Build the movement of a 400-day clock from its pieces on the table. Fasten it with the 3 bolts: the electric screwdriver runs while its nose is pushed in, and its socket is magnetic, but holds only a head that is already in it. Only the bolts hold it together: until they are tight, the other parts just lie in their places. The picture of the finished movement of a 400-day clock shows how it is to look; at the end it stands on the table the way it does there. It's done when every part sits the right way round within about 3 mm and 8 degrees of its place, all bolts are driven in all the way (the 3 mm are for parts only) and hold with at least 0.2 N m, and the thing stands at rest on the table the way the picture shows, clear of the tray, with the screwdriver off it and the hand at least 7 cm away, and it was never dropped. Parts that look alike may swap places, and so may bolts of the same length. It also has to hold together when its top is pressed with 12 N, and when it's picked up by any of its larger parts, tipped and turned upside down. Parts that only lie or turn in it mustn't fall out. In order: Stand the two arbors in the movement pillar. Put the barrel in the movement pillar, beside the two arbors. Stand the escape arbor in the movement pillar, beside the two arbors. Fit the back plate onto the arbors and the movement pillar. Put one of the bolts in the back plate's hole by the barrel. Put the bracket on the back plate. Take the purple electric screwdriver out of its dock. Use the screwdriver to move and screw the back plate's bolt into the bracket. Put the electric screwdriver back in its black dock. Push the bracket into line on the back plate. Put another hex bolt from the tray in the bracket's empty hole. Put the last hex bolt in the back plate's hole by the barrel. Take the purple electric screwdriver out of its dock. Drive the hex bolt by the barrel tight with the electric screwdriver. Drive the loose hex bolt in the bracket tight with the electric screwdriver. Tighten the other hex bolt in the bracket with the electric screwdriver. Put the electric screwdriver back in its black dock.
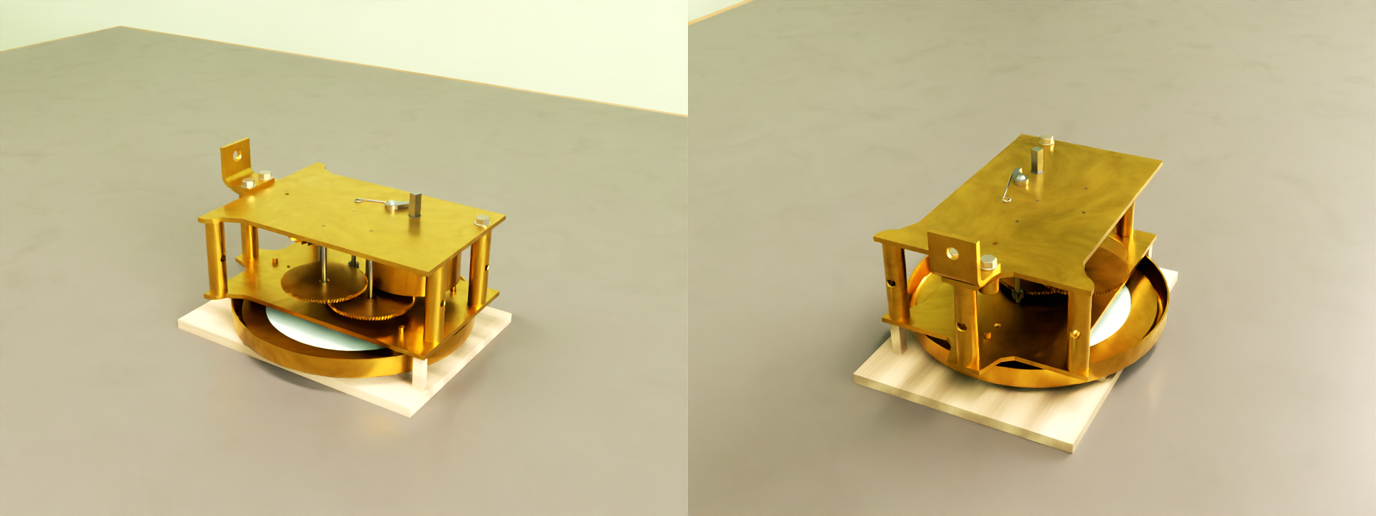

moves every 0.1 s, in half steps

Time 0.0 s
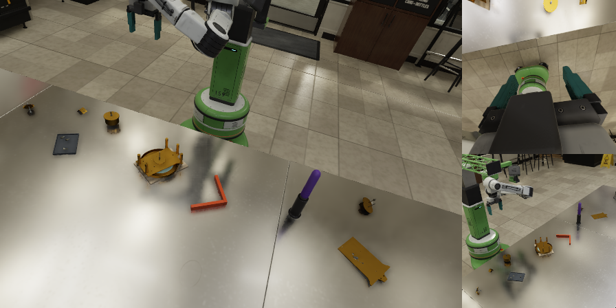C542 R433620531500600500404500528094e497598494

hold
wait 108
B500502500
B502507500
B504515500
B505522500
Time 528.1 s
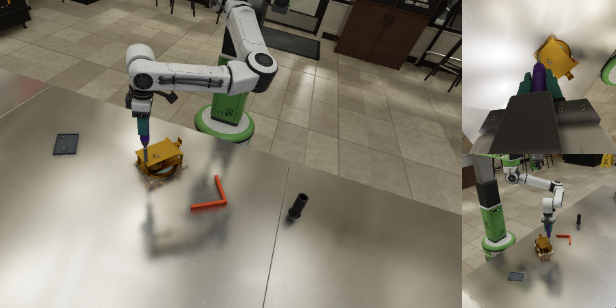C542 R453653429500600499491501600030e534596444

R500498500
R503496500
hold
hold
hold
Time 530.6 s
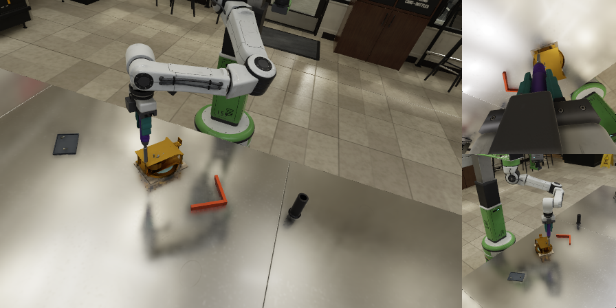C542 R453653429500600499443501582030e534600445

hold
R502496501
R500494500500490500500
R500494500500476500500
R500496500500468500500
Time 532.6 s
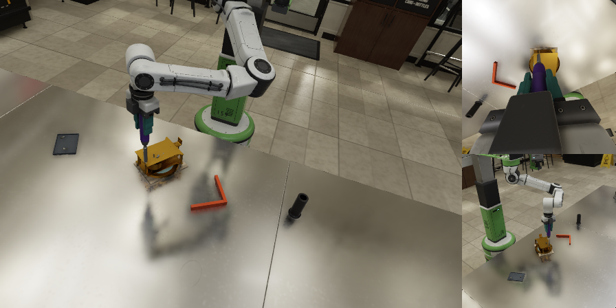C542 R453653429500600500423500564030e534601446

R500482500
R497482495
R492484491
R492488488
R492494488
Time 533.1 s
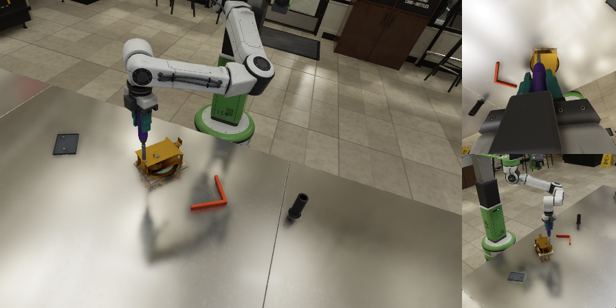C542 R452649427500600500423500564030e532599445

hold
hold
R500496500
hold
hold
R500498500
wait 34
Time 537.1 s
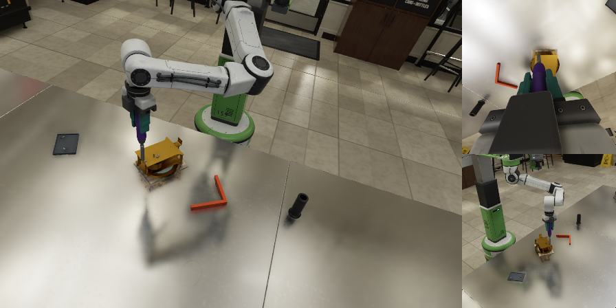C542 R451649426500600500423500564030e531599444

R495502506500500494500
R488508511500500487500
R486510514499500483500
R488508511499500486500
R494504508499500492500
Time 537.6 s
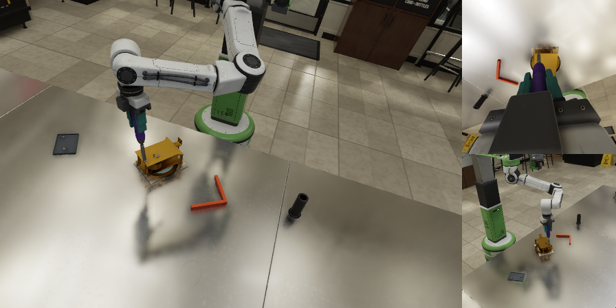C542 R449651428510600499424508564030e524597443

hold
hold
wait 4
R502498501
R503500503
R503500503
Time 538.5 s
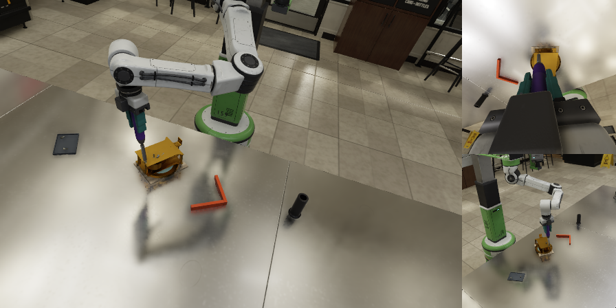C542 R449652429511599499424509564030e524598442

R500500503
R500500503
R500502500
hold
R500500500
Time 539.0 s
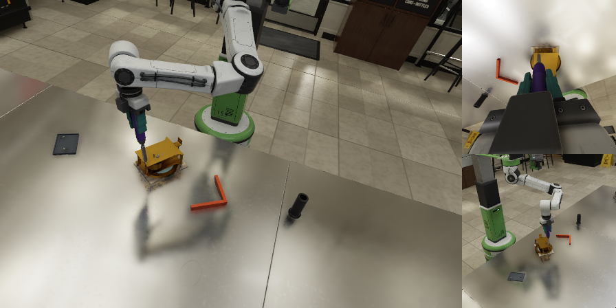C542 R449653429511599499424509564030e524598443

R500500500
R500500500
R499500502
R499500502
R499500502
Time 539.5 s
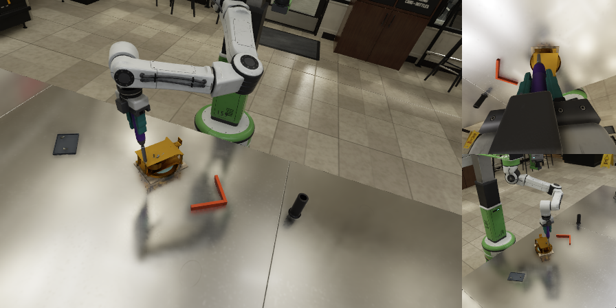C542 R449653429511599499424509564030e524599443

R500500500
R500500500
R498500499
R498500499
R500502500e500494497
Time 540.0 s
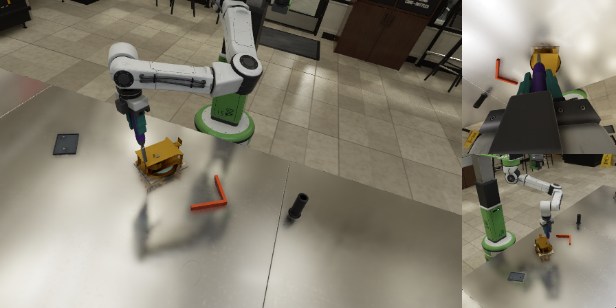C542 R449654429511599500424509564030e523599443

R500498500500500500500
Re500504503
hold
hold
hold
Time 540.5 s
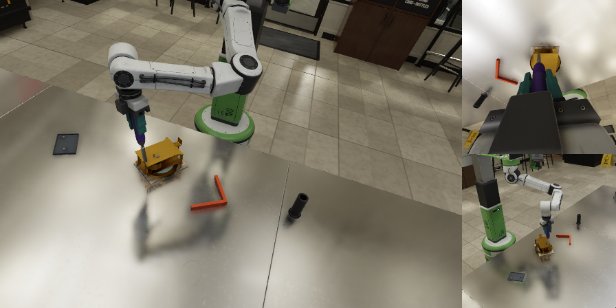C542 R449654429511599500424509564030e523599443

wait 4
R502496501
hold
R500496500500510500500
R498496499503524500500
R499498502503534500500
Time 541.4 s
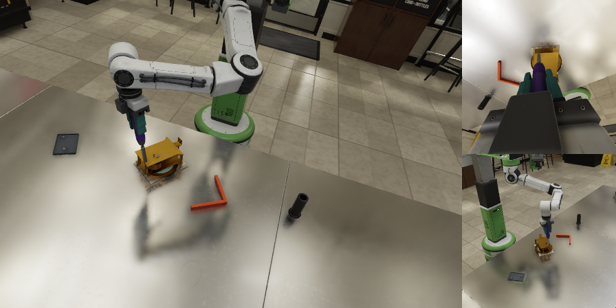C542 R449653429511599499429509570030e523598443

R499498502503534500500
R500500500503524500500
R502502501
R502500501500502500500
R500498500500502500500
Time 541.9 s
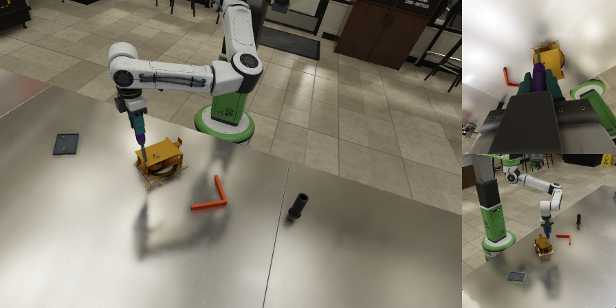C542 R449654429511599499443507582030e523598443

R500496500500510500500
R500496500503524500500
R500496500503534500500
R500498500503534500500
R499500502503524500500e501492496
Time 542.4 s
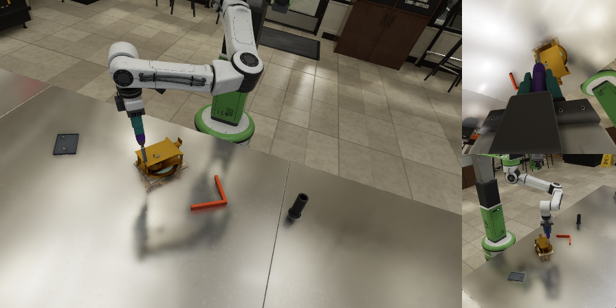C542 R449653429511599499461505592030e524597442

R500504500
R500500500
R500496500
R500496500500512500500
R499496502503526500500
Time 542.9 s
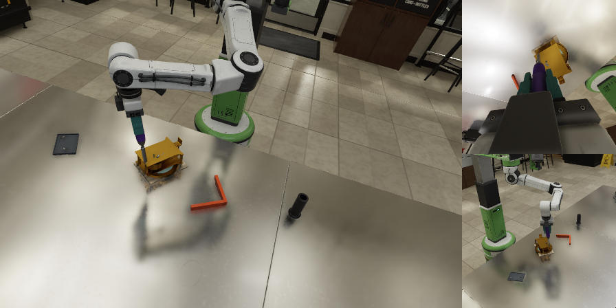C542 R449653429511599499469504595030e524596442

R499498502504532501500
R499498502504534501500
R502500501503524500500
R502504501500512500500
R500504500
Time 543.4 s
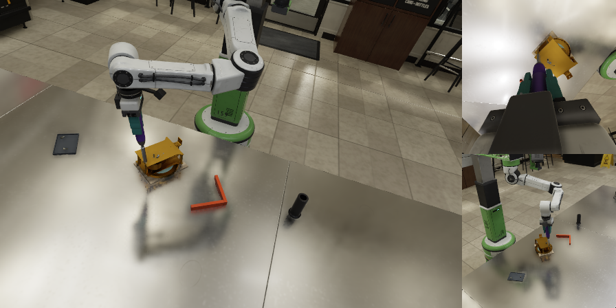C542 R449654429511599499491502600030e524595442

hold
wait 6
R500500500
R500494500
R497486500e500488497
R497478500
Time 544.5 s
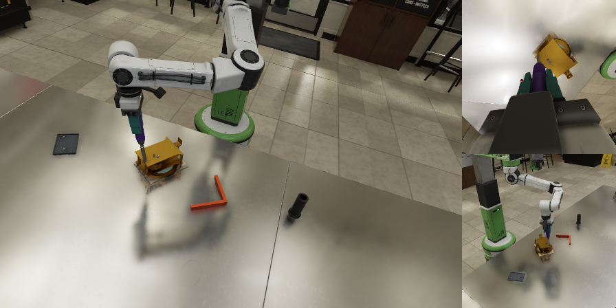C542 R448652429511599499492502600030e524594441

R500476500
R501482498501500508500
R505486497501500514500
R508490496500500516500
R507492498500500513500
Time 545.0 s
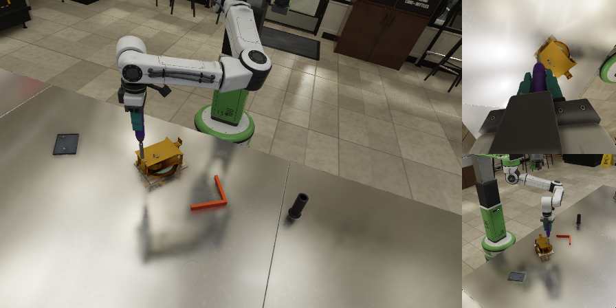C542 R450649428501600499491501600030e529594442

R506494500
R503496500500500503500
hold
hold
R499498502
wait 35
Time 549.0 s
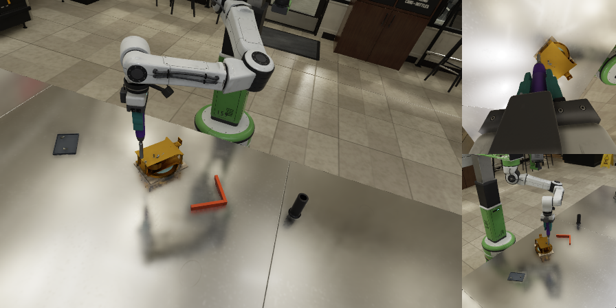C542 R450648428499600499491501600030e531595443

R499502502500500494500
R496510505499500489500
R495512506498500487500
R498512506499500489500
R499506504499500492500
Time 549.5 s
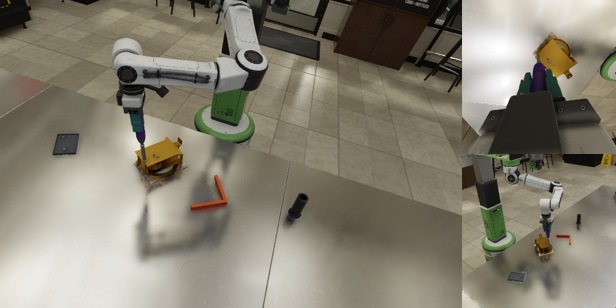C542 R449652429508600499492502600030e526595442

hold
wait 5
R502498501
R503500500
R503502500
R503502500
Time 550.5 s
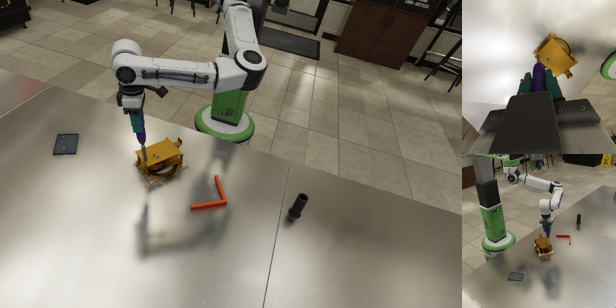C542 R450652429509600498492503600030e526595442

hold
R500500500
R499502502
hold
R499500502
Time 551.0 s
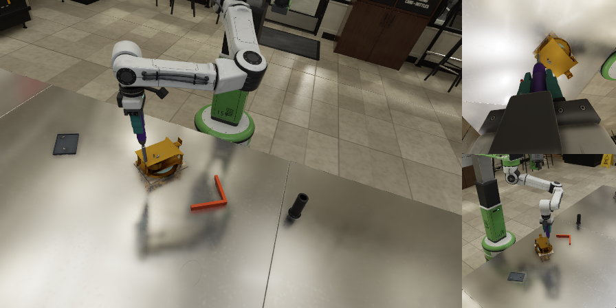C542 R450653429509600498492503600030e526595442

R499500502
R499502502
hold
R500502500
hold
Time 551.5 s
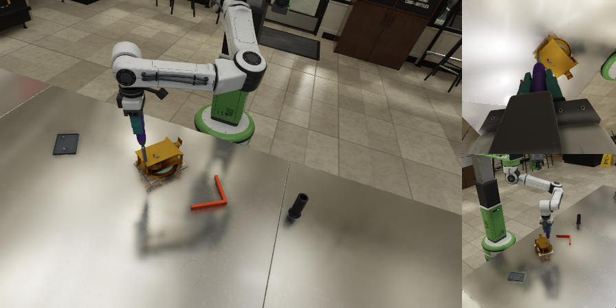C542 R449654429509600498492503600030e525595442

R500498500
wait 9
R500496500
R500494500500492500500
R500494500499478502500
R500498500497468500500
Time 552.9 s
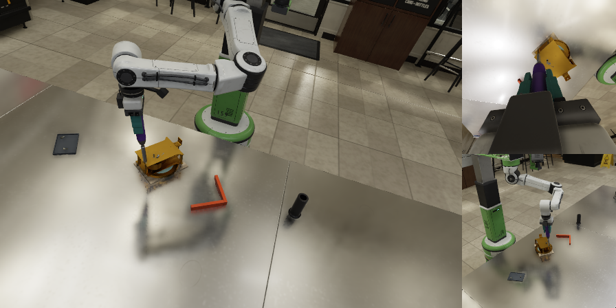C542 R449653429509600499481503598030e526596442

R500498500497464500500
R500500500497472500500
R500502500
hold
R500496500
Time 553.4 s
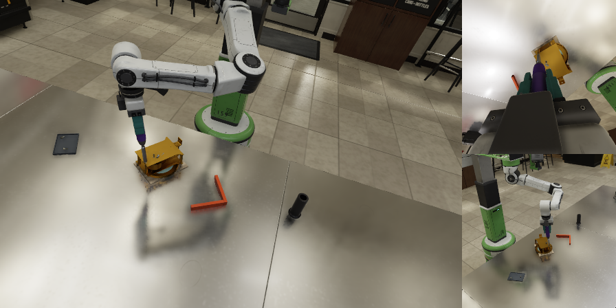C542 R449653429509600498466505594030e525598443

R500494500499492502500
R500494500499478502500
R500498500497468500500
R500500500497464500500e499504502
R500500500497472500500
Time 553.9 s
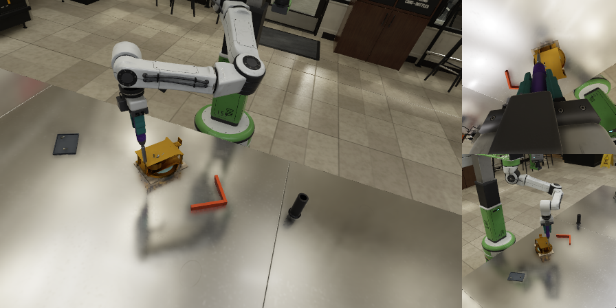C542 R449653429509600499446506584030e525599443

R500502500
hold
R499496502
R499494502499492502500
R500494500499478502500
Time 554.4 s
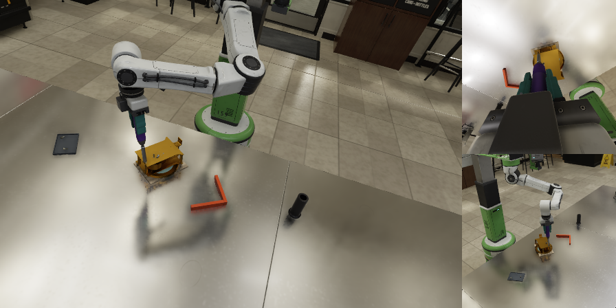C542 R449653429509600498440507580030e525599443

R500496500497468500500
R500498500497464500500e501498498
R500500500497472500500e504486495
R503502500e504482495
R503502500
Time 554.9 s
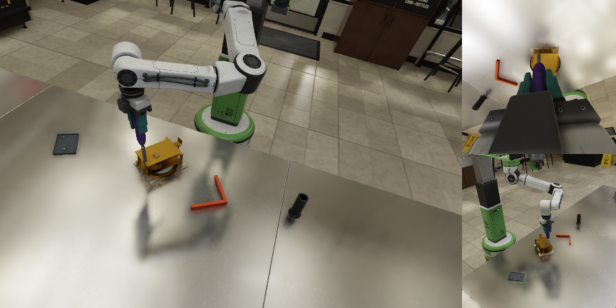C542 R450653429509600498424508564030e526598443

hold
R500504500500500500500
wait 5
R500500500
R500494500
R500488500
R499480502e501486496
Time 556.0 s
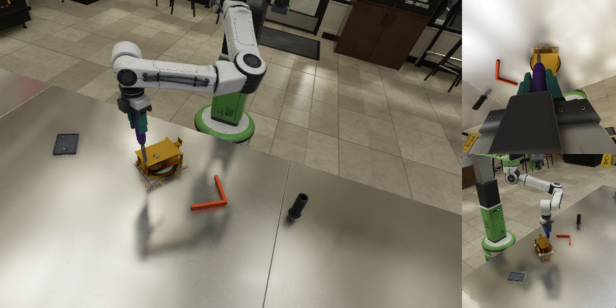C542 R450653429509600499424508564030e526597443

R498478499499500502500
R502482494500500506500
R508486488502500510500
R509490486502500513500
R508494488501500511500
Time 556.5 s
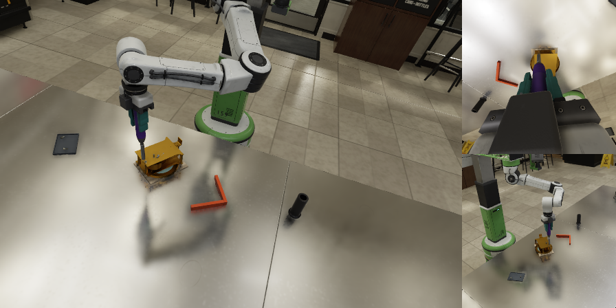C542 R451649427503600499424502565030e530596443

R504496493
hold
hold
hold
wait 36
R498502506501500496500
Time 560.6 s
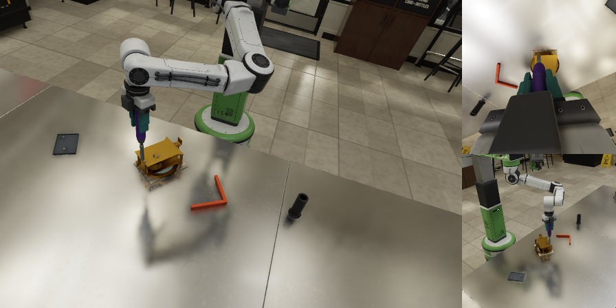C542 R451649426500600499424500564030e531597444

R492508512500500487500
R490512515499500486500
R491510514498500487500
R495504509499500492500
R497500503
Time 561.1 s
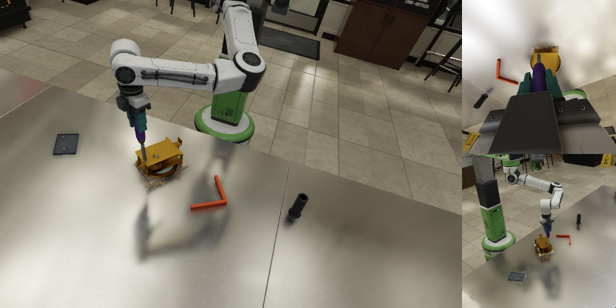C542 R449651429510599499424509564030e524596442

hold
hold
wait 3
R502498501
R503500503
hold
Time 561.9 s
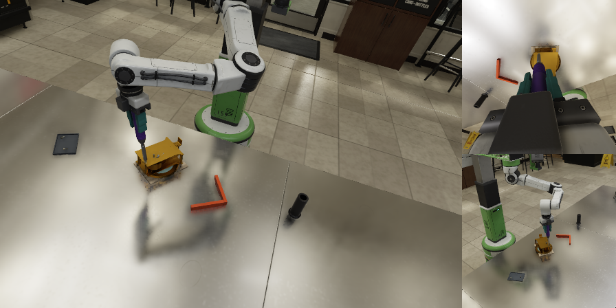C542 R449652429510599499424509564030e525596442

R502502501
hold
R500500500
R500500500
R500502500
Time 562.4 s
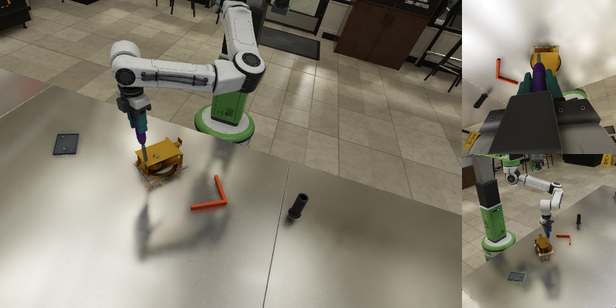C542 R450653429510599499424509564030e525597442

R501502498
hold
R500500500
R497500500
R497500500
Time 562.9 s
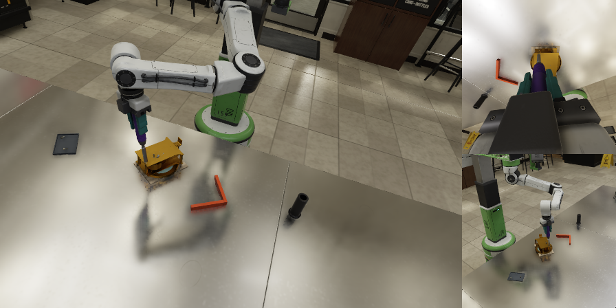C542 R450653429510599499424509564030e525597442

R500500500
R500502500
hold
R500498500
hold
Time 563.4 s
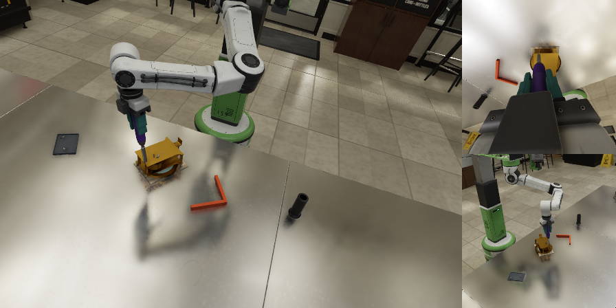C542 R449654429510599499424508564030e524597442

hold
hold
hold
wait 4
R502496501
R502494501498502499500
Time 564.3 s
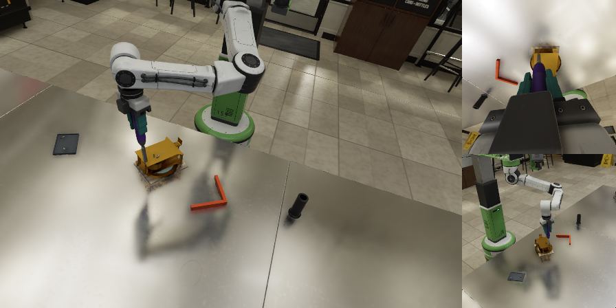C542 R450653429510599499424509565030e525597442

R500494500501514498500
R499496502503528500500
R499498502504536501500
R502500501503532500500
R500502500503520500500
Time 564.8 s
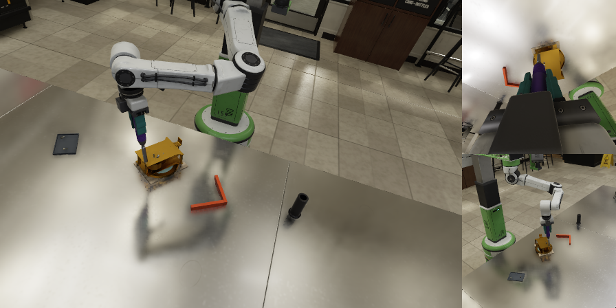C542 R450653429511599499442507581030e525596442

R500502500
R500498500500500500500
R500496500500502500500
R500494500501516498500
R499494502503528500500
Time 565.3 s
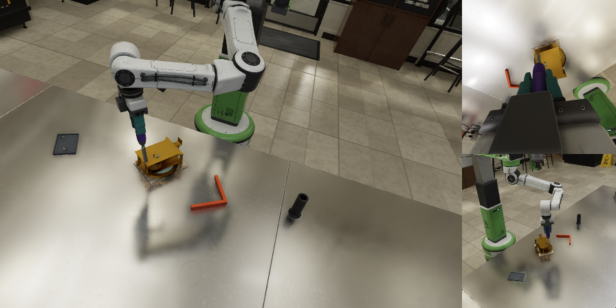C542 R450653429511599499449506586030e525596442

R499498502503534500500
R499500502503532500500e500490497
R502502501503520500500
R502502501
R500498500
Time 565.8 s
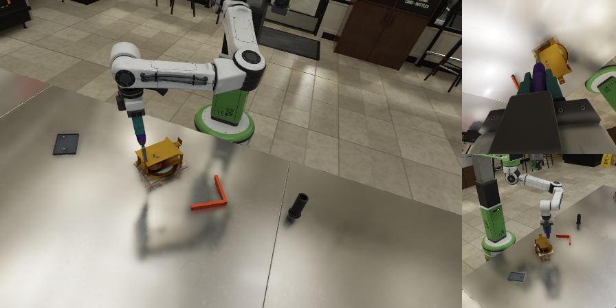C542 R449653429510599499466504594030e525595442

R500494500498502499500
R500494500501516498500
R499496502503528500500
R499498502504534501500
R500498500503532500500
